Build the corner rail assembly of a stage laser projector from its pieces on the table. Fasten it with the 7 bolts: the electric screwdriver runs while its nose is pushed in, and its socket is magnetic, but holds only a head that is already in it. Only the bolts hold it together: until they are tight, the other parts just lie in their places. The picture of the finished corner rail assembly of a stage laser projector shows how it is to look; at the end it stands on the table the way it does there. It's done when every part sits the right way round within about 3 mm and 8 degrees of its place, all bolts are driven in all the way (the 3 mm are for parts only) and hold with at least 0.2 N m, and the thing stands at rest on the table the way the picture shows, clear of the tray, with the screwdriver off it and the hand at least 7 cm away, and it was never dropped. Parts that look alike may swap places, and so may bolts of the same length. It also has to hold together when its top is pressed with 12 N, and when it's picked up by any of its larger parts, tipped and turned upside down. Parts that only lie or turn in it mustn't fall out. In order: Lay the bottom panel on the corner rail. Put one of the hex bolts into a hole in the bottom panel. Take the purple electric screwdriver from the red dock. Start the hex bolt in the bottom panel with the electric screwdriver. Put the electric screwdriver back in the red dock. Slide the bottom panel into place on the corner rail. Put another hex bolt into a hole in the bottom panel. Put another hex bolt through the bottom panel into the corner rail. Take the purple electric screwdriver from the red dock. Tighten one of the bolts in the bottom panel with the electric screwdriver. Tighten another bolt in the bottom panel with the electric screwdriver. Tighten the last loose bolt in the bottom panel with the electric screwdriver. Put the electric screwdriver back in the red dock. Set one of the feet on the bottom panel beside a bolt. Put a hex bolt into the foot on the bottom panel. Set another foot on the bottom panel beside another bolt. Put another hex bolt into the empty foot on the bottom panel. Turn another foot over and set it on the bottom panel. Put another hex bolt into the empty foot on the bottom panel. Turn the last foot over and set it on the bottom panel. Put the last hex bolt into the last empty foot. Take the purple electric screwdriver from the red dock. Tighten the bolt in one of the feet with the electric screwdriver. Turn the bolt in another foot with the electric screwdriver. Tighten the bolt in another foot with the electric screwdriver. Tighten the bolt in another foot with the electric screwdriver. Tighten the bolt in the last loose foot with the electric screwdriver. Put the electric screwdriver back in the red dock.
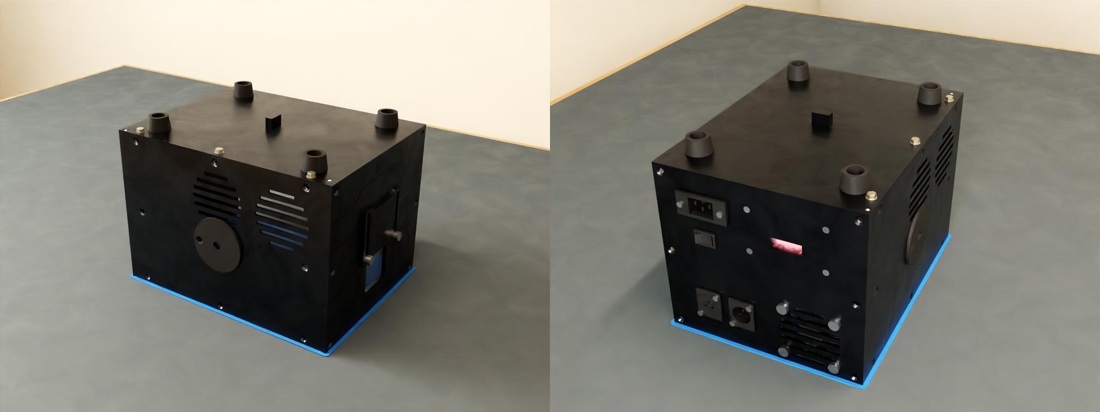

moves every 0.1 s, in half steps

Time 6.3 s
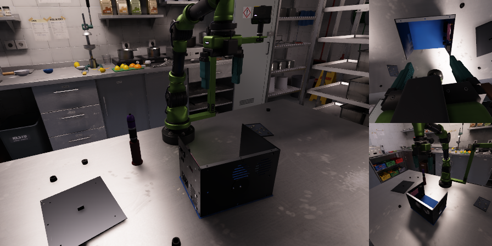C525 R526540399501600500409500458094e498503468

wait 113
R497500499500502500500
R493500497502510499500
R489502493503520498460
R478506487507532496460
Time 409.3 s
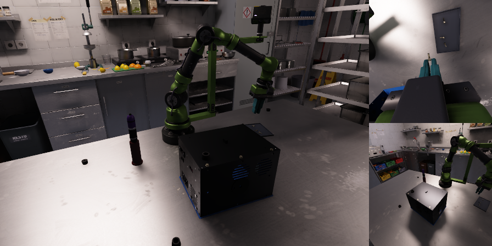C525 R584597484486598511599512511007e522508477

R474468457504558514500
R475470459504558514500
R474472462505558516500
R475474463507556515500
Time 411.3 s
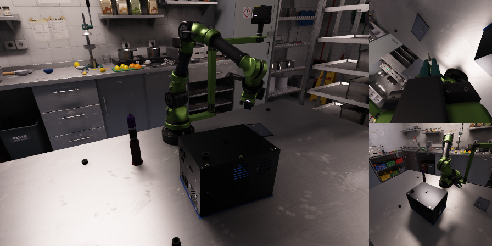C525 R563576449516577562458562434007e507505469

R485486464520554514500e496500498
R486486462522554513500
R486488462523554512500
R482490459525554511500
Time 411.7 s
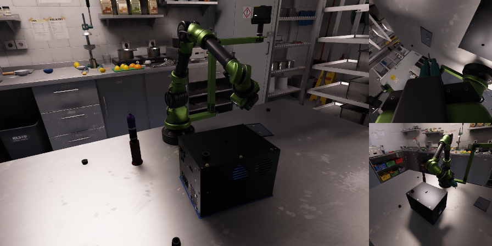C525 R560573440537568563429565472007e506505468

R481490458524554509500
R482488455526552508500
R481488453527552507500
R477490451529552506500
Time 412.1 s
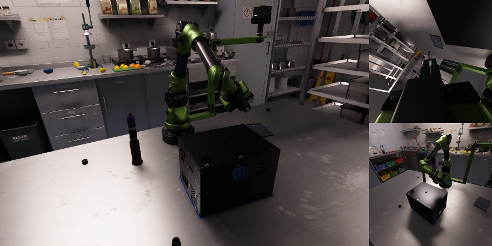C525 R557571432555560559422562509007e504505465

R473490448530552503500
R471490445529552501500
R468492444531550500500
R466492444532550499500
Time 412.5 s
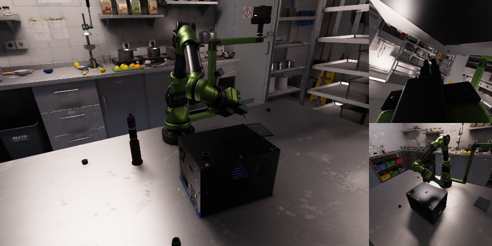C525 R550569419576548544435553555007e502506462

R460492442533550496500
R455492441532548495500
R450494441533548492500
R446496442532548490500
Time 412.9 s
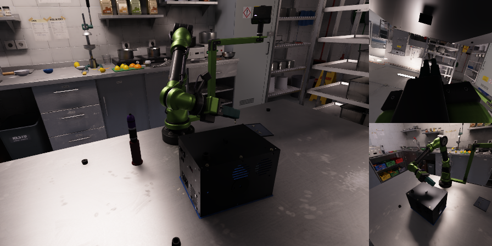C525 R540567406590535524463537585007e499507458

R440498440532546487500
R438500440531544486500
R433504440530544484500
R434508444527542483500
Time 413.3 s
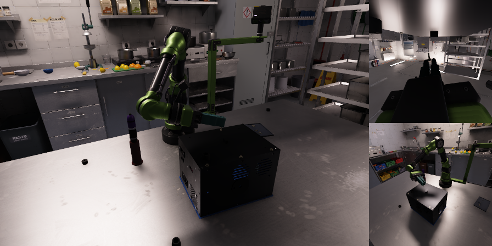C525 R528568394597524503492520598007e497510452

R437514450525536483500e493520465
R446516458521530485500
R457516468516522488500
R469514476509516492500
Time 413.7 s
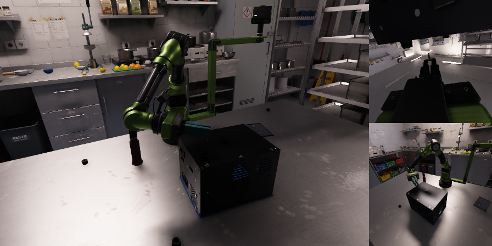C525 R517571385598515484516504599007e494514445

R482510485506510494500
R491508494
R496504498
hold
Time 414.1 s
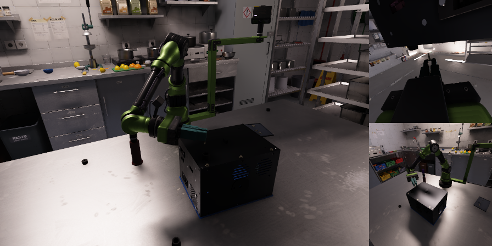C525 R514572383597513480520500598007e494516443

hold
R500500500500502500500
hold
hold
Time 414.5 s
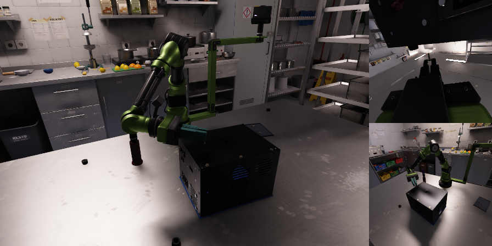C525 R514572383597513479521500598007e494515443

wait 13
R501500497
R500500488
R501504474
R501506467
